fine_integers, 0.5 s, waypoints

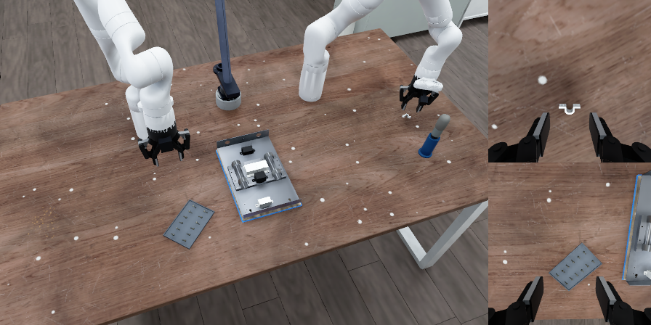R 399 -299 231, 1 0 -100, 2 100 0, 60. L 304 628 68, 0 0 -100, -51 -86 0, 46. Camera 1131 -337 1096, -58 21 -78, 32 95 1
39940,-29909,23093,309,31347,12,5982,30387,62828,6793,-30313,8251,-27,4594

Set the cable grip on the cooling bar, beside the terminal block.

39930,-29928,23092,312,31349,10,5981,30539,62668,2680,-30321,8257,3,4593
